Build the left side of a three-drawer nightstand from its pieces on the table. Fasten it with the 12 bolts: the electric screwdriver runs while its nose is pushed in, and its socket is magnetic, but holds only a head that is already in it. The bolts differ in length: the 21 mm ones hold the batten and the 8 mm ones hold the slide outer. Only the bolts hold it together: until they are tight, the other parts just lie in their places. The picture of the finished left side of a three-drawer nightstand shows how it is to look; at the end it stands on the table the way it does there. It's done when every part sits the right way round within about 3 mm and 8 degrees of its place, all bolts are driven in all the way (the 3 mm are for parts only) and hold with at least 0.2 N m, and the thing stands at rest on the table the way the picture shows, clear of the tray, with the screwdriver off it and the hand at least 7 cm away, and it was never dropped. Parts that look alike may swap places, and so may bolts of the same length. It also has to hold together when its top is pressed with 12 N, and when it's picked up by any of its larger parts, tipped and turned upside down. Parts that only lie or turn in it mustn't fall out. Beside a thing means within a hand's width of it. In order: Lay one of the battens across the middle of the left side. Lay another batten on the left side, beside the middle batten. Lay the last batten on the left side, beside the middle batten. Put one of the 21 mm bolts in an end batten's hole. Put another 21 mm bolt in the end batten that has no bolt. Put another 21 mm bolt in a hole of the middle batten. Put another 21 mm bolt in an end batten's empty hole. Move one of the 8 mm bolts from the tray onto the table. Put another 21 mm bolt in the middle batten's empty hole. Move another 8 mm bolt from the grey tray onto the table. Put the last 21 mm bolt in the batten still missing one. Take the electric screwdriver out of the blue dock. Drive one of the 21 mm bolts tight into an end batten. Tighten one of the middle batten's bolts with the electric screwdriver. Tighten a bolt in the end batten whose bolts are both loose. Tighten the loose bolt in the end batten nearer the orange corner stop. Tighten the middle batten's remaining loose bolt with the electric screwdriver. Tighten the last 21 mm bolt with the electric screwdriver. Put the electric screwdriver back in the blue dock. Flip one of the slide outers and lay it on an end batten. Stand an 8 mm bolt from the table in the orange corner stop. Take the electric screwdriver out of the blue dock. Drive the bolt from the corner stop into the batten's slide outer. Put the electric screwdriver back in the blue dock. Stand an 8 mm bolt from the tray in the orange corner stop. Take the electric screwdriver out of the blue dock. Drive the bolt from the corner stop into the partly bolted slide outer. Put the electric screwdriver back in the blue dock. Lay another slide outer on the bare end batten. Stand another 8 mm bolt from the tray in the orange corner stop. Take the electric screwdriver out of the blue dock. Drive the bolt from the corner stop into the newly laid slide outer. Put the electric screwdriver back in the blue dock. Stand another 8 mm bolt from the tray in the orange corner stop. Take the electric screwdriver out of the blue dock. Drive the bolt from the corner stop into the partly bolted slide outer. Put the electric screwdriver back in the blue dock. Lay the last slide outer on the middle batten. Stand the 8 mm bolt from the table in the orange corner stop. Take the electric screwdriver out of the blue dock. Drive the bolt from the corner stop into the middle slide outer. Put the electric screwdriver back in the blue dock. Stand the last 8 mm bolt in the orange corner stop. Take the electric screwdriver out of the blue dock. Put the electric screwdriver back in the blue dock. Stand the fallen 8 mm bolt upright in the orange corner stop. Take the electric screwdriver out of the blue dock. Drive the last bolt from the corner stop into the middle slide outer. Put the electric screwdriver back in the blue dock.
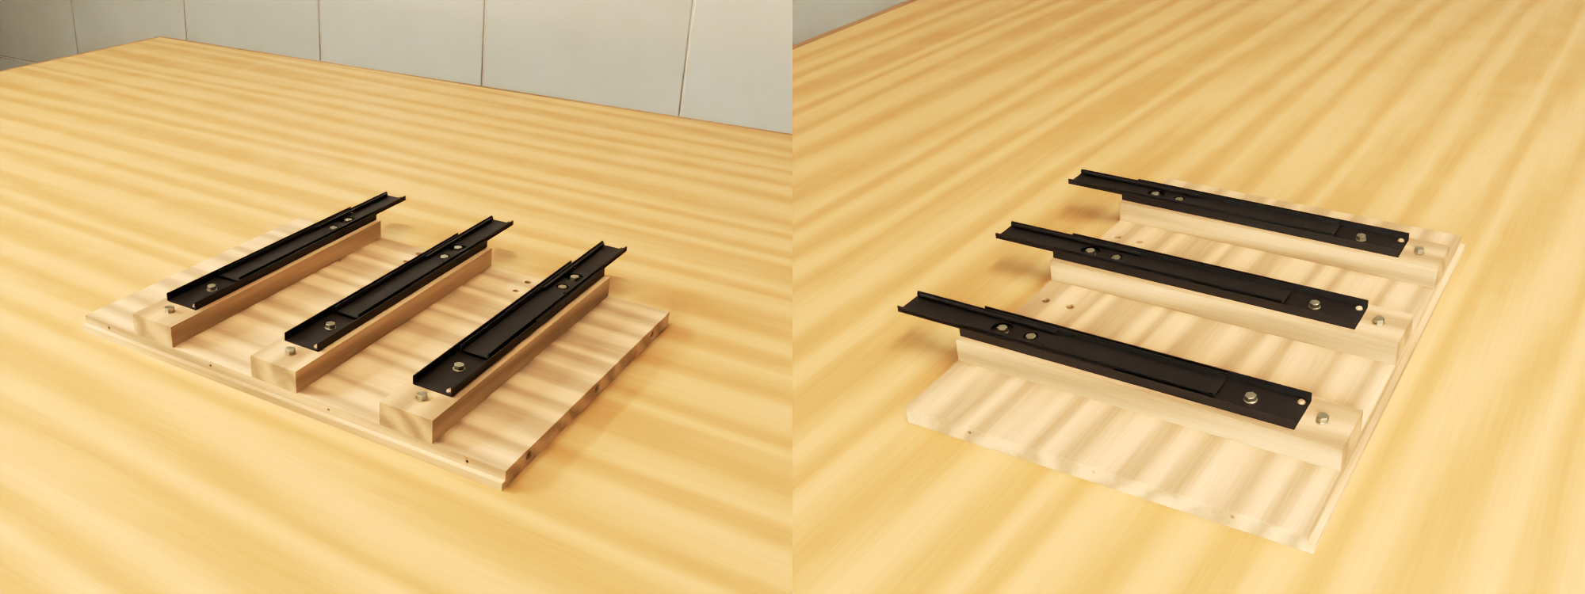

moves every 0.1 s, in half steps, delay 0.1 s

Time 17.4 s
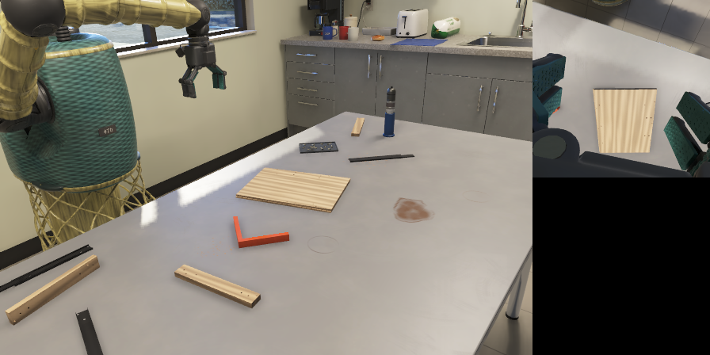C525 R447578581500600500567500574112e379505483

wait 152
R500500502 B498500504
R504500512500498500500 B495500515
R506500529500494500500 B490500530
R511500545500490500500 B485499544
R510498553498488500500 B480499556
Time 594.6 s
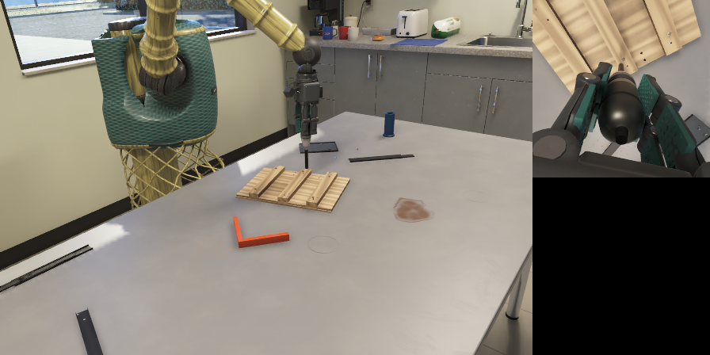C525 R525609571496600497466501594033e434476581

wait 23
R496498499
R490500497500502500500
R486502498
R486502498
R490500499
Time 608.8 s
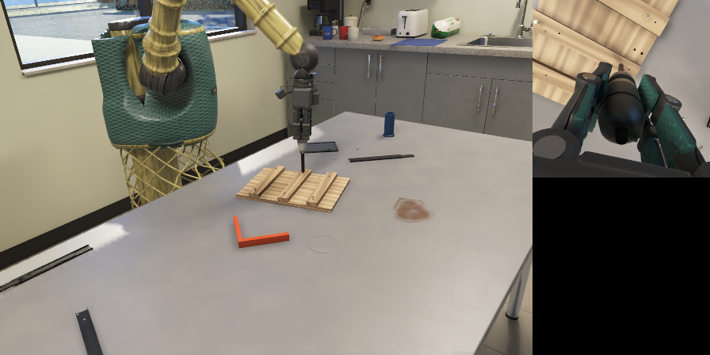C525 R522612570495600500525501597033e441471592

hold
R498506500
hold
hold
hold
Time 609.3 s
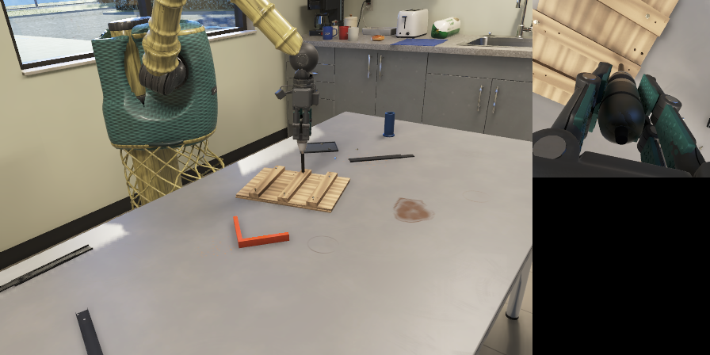C525 R522612570495600500525501597033e440471592

hold
hold
R500504500
hold
R500506500
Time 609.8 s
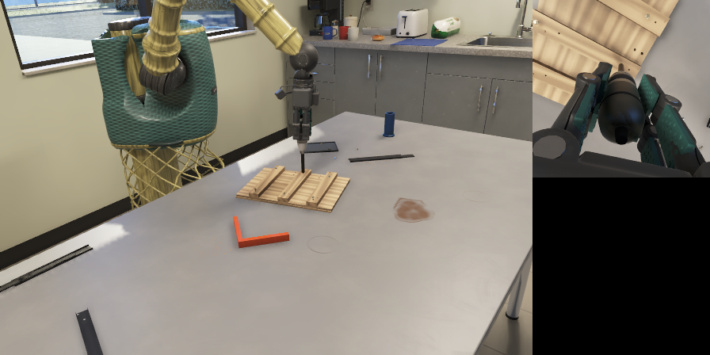C525 R522612570495600500525501597033e441471592

R500506500
hold
hold
hold
hold
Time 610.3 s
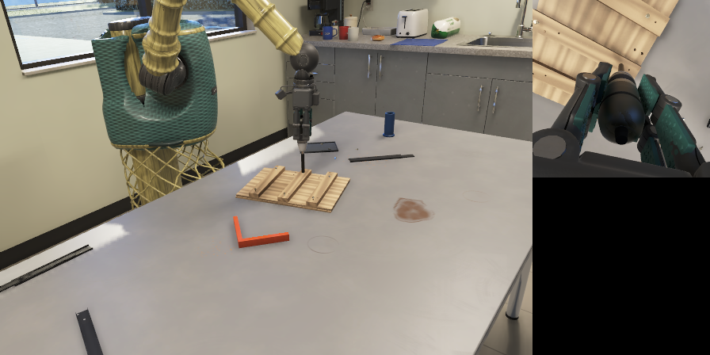C525 R522612570495600500525501597033e441471592

hold
hold
R500506502
hold
hold
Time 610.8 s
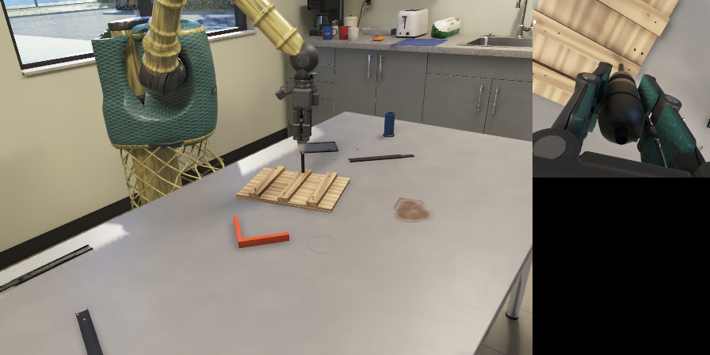C525 R522612570495600500525502597033e441471592

hold
R500506498
hold
hold
hold
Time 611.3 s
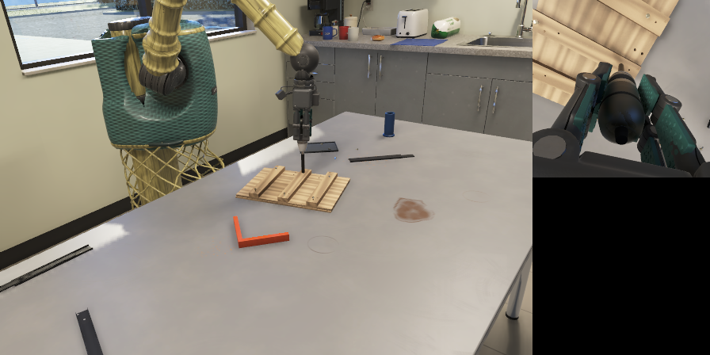C525 R522612570495600500525501597033e441472591

hold
R498506500
hold
hold
hold
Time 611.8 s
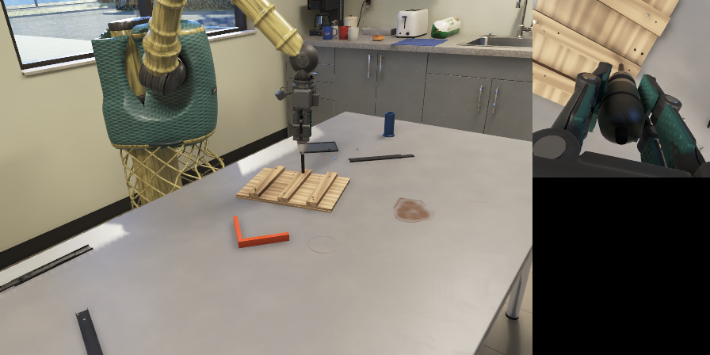C525 R522612570495600500525501597033e441471591

hold
R500506502
hold
hold
hold
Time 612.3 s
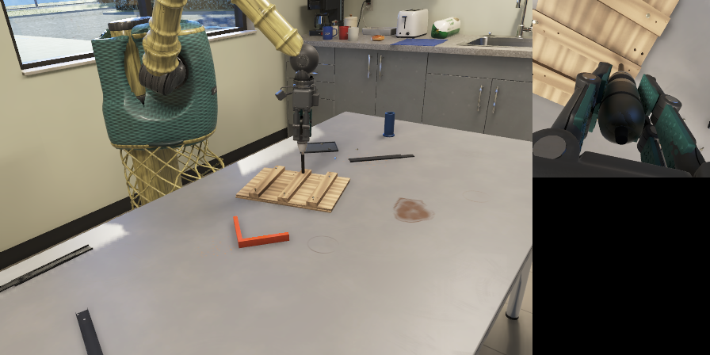C525 R522613570495600499525502597033e442471592

hold
hold
hold
hold
hold
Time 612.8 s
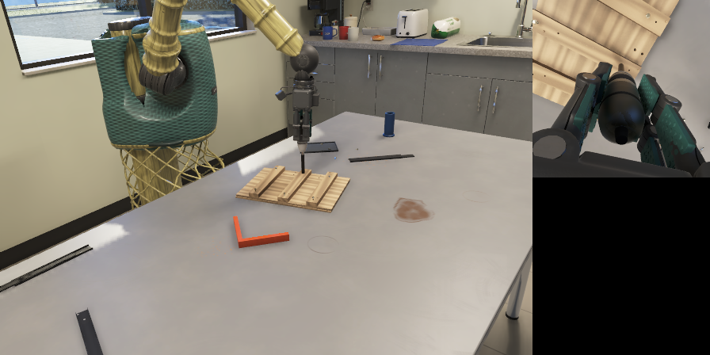C525 R522613570495600499525502597033e442471592

hold
hold
hold
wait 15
R500506500
hold
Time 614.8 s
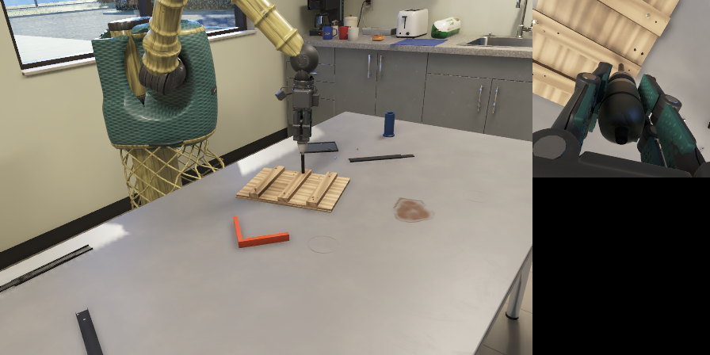C525 R522613570495600500525502597033e442472592

hold
hold
hold
hold
hold
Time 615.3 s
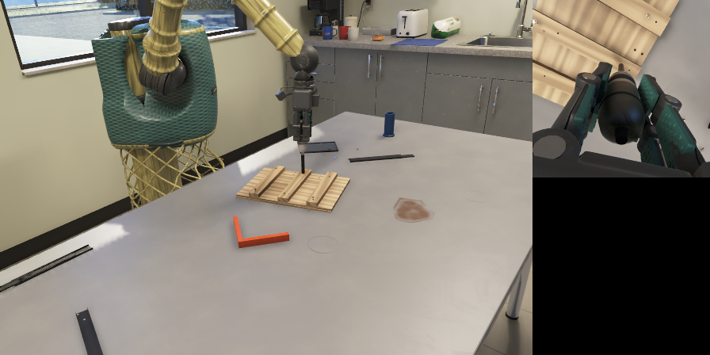C525 R522613570495600500525502597033e442472592

hold
hold
hold
hold
hold
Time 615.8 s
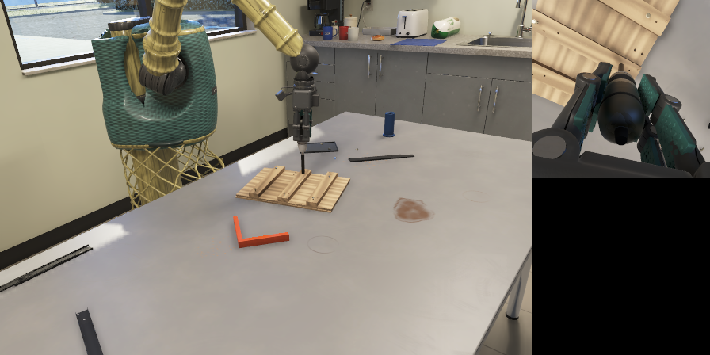C525 R522613570495600500525502597033e442472592

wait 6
R498504502500498500500
R498500502500494500500
R498496500500494500500
R500496500
R500494502
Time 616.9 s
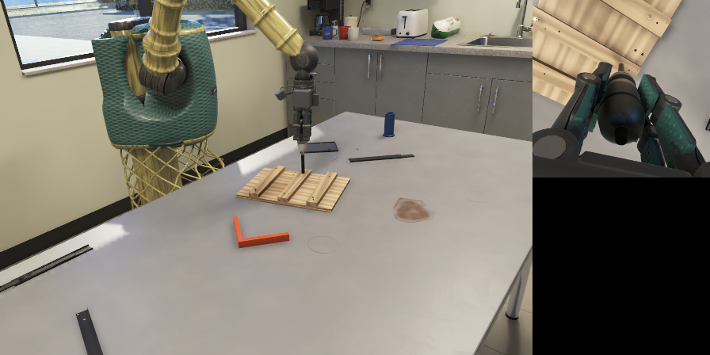C525 R522613570495600499522502598033e441472591

R500490502
R500486502
R498484502
R498488502
hold
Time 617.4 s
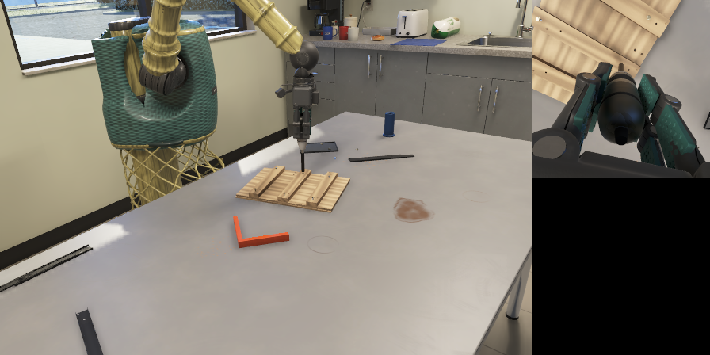C525 R522610570495600499522502598033e439470592

R500496502
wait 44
R500496500
R498492500
R494486503500502500500
R487482508500504500500
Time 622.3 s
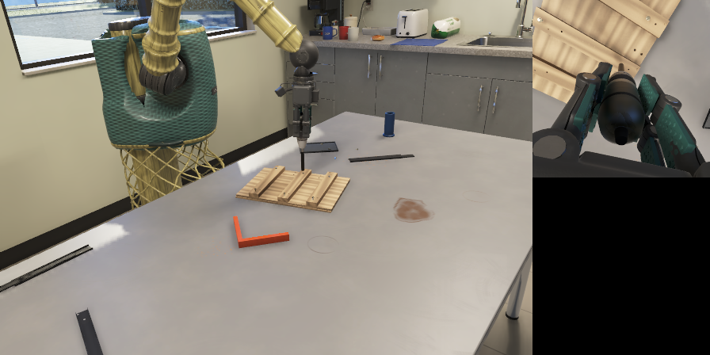C525 R522609570495600499522502598033e438470593

R477482511500508500500
R466486517500512500500
R458488520500514500500
R453490523500516502500
R453494525500516502500
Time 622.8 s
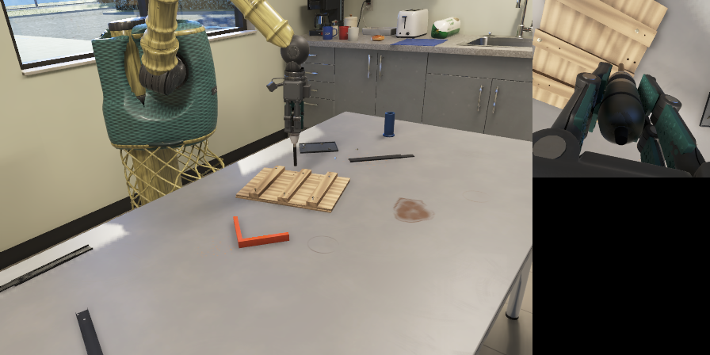C525 R513606574496600500532501595033e432464598

R457502522500514500500
R464506517500512500500e484488512
R473508512500508502500
R483508509500506502500
R493504505
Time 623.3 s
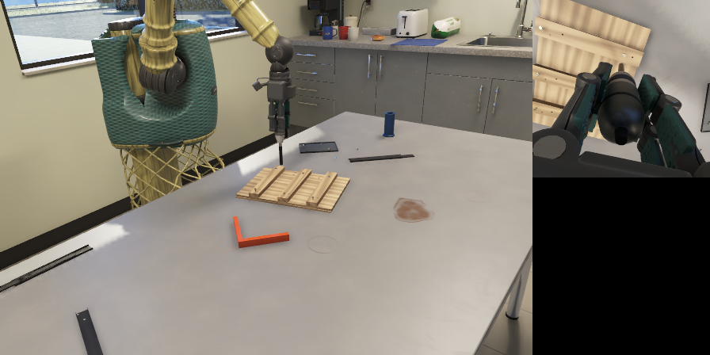C525 R504608578495600500542502591033e429461602

hold
hold
hold
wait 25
R498498502
R495500505500500498500
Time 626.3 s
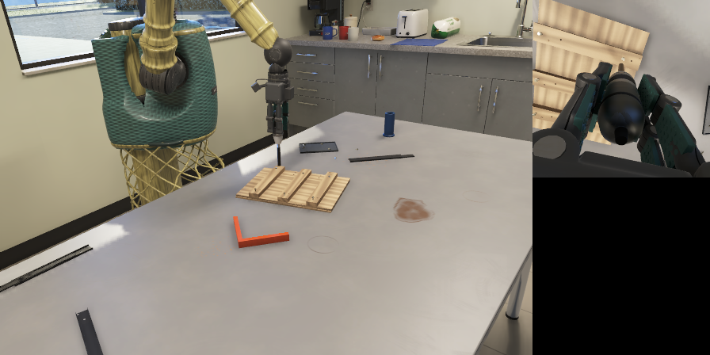C525 R503608579495600501543502590033e429461602

R493500507
R489500506
R489500506
R491500505
R495500505
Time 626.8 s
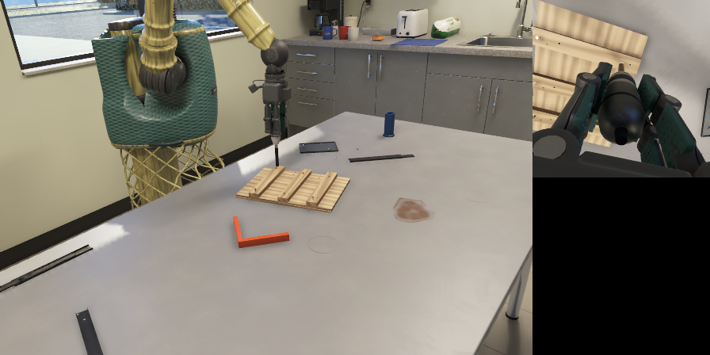C525 R501609580496600500543501590033e428461603

hold
R498498502
hold
hold
hold
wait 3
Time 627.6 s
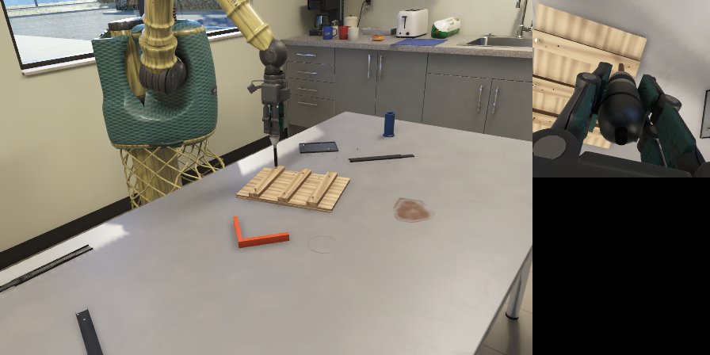C525 R500609580495600500543501590033e427460603

hold
R500500500
hold
R502500500500500498500
R502502502
R498502502
hold
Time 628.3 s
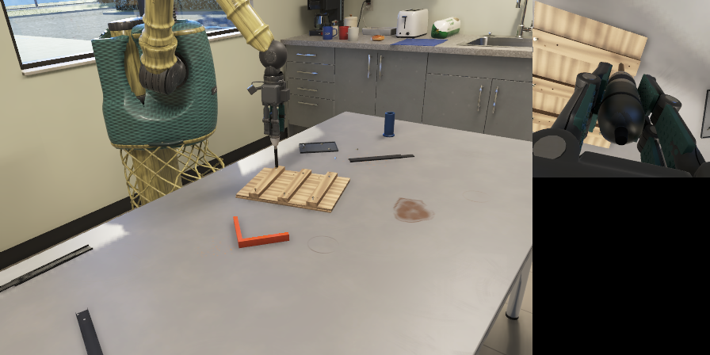C525 R500610580496600500543501590033e428461603

hold
hold
hold
hold
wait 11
R500498500500492500500
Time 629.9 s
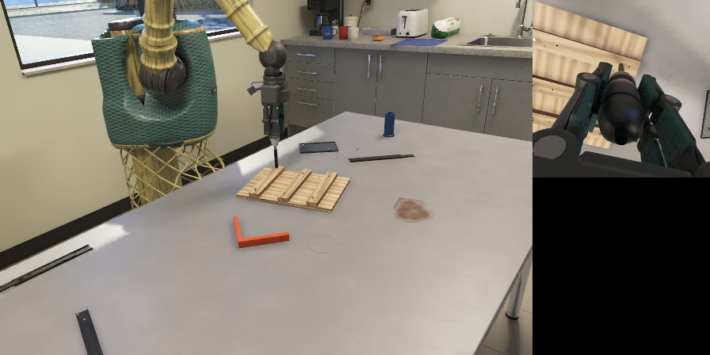C525 R500610580496600500543501590033e428461603

R498498498500482500500
R498500498500476500500
R500500500500474500500
R502500500500474500500
R502500502500476500500
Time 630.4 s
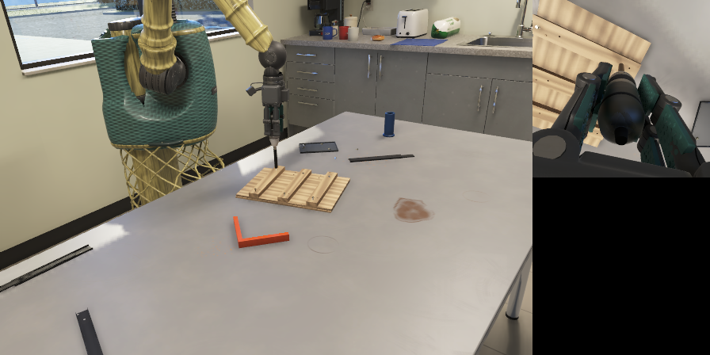C525 R500610580496600500525501597033e425462598

R500500502500476500500
R500500502500474500500
R500500502500474500500
R500500502500474498500
R498500502500474498500
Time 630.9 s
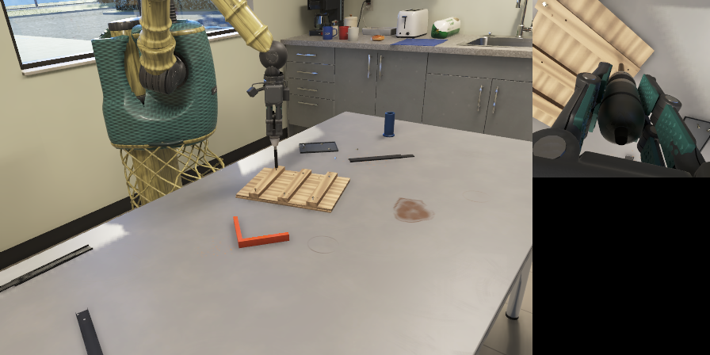C525 R500610580496600499501501600033e422464594

R498500500500474500500
R498500500500482500500
hold
R500500500
hold
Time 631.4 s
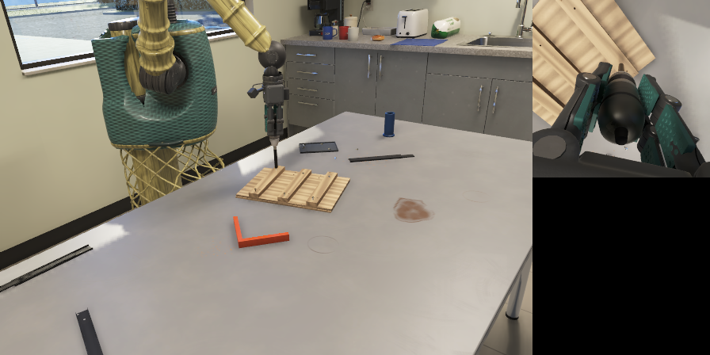C525 R500610580497600498485501599033e420465591

hold
hold
hold
hold
hold
hold
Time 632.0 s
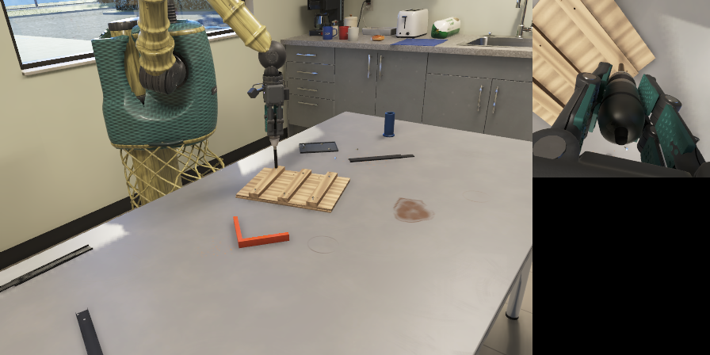C525 R500610580497600498485501599033e420465591

hold
hold
hold
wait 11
R500500500500506500500
R500500500500520500500e507498507
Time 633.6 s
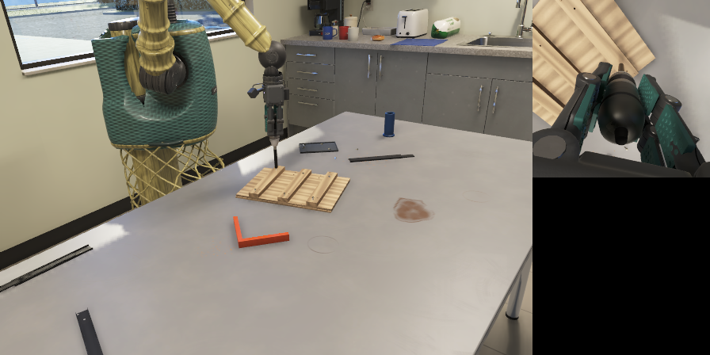C525 R500610580497600498486501599033e420465591

R502500500500530500500
R502500500500534500500
R502500500500534500500
R500500500498534500500
R500500500498534500500
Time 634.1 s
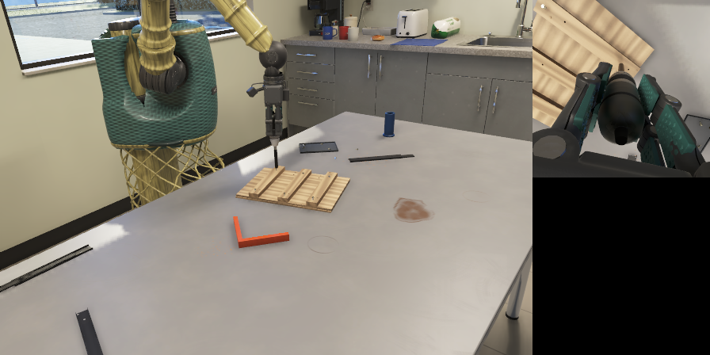C525 R500610580496600500515501599033e425462597

R500498502500534500500
R500498502500534500500
R500498500500534500500
R500498502500534500500
R500498502500532500500
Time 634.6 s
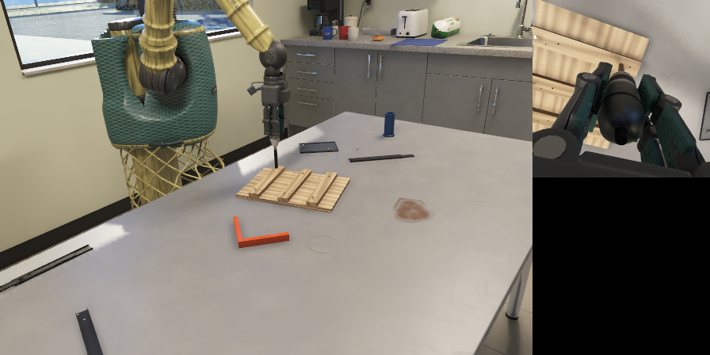C525 R500610580496600501544501590033e428461603

R498498502500532500500e511496519
R498498502500534500500
R496498501500534500500
R496498501500534500500
R498498500500534500500
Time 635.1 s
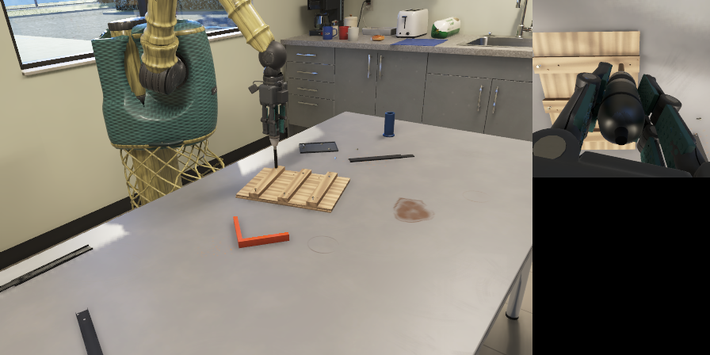C525 R500610580496600502572501569033e433459610

R500500500500534500500
R500500500500526500500
R500498500500512500500
hold
hold
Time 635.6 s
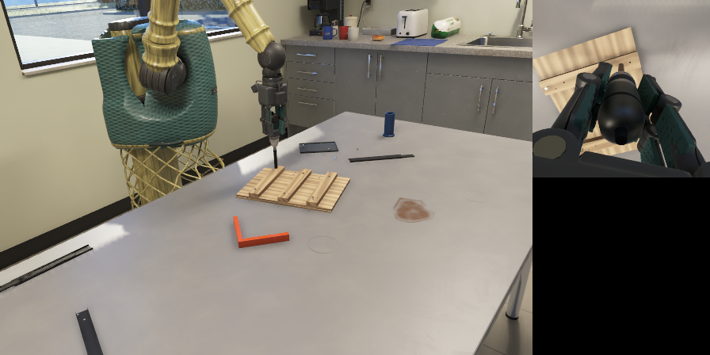C525 R500611580497600503586501552033e435459613

R500498502498500502500
hold
hold
hold
hold
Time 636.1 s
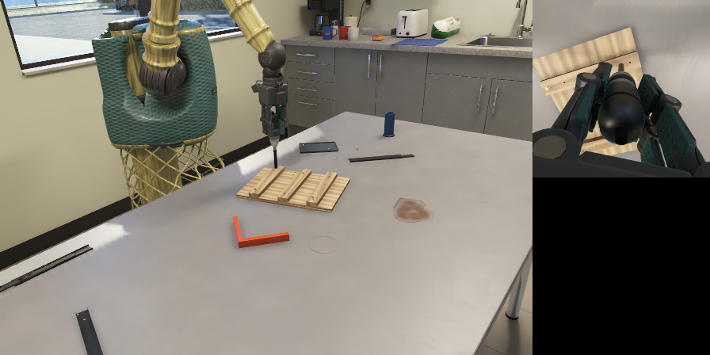C525 R500611580497600503586501552033e436459614

hold
hold
hold
hold
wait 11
R498500502
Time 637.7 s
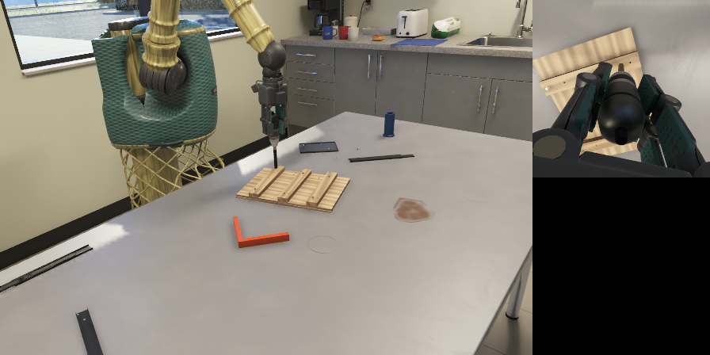C525 R500611580497600503586501552033e436459614

hold
hold
hold
hold
hold
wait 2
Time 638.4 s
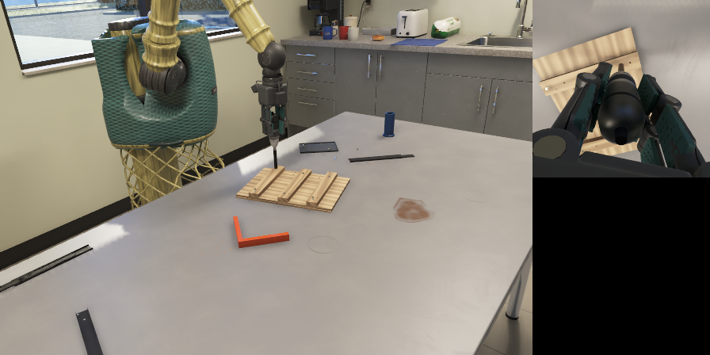C525 R500611580497600503586501552033e436459614

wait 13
R500498500
R502500498
R500502500
R500502500
R500504500
R500506500
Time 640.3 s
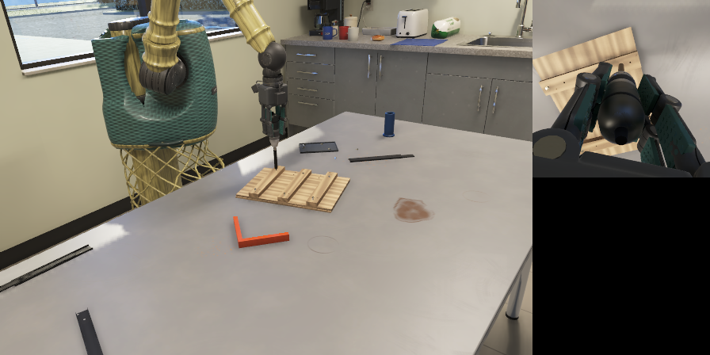C525 R500611580497600503586501552033e436459613

R500506500
hold
hold
R500506498
hold
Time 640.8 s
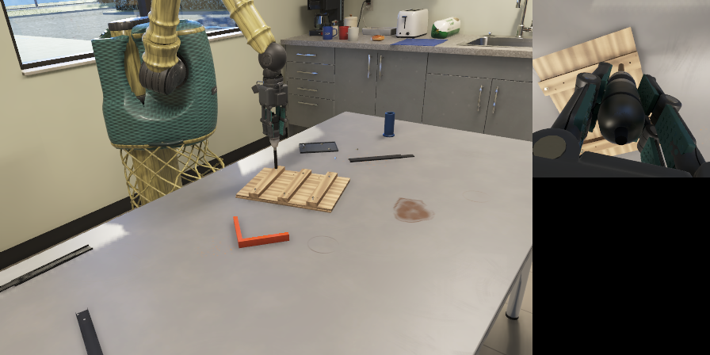C525 R500611580497600503586501552033e436459613

hold
R500504500
hold
hold
hold
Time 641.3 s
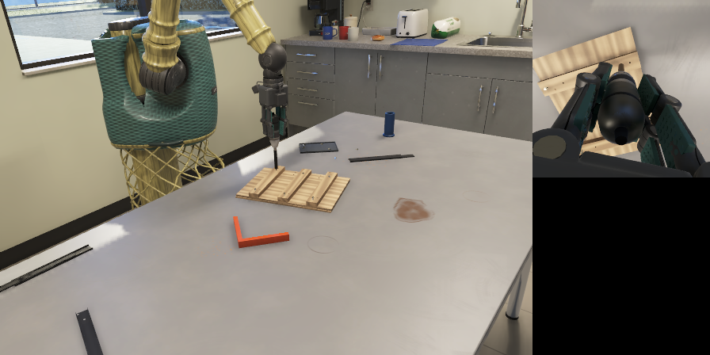C525 R500611580497600503586501552033e436459613

R498504500
hold
hold
R498506500
hold
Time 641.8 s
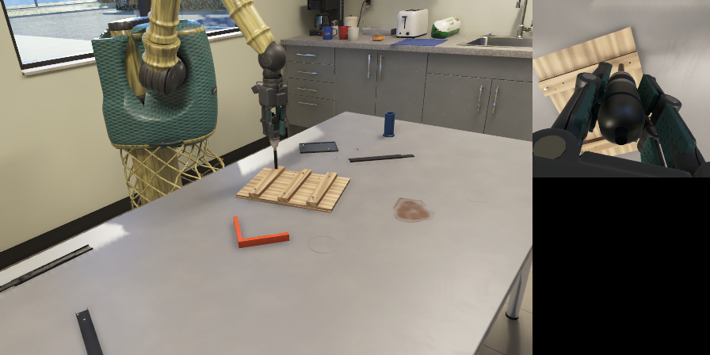C525 R500612580497600503586501552033e436459613

hold
R500506500
hold
hold
hold
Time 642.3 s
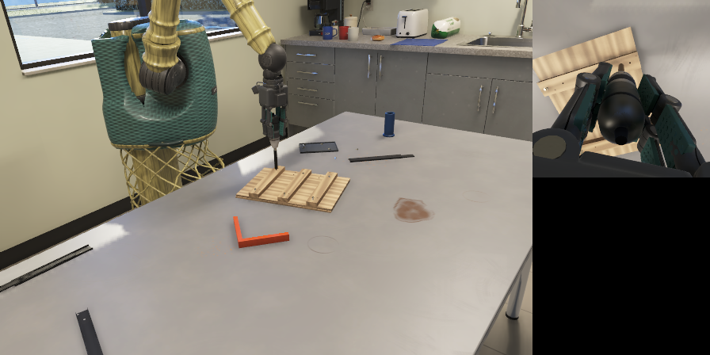C525 R500612580497600503586501552033e437459613

hold
hold
hold
hold
hold
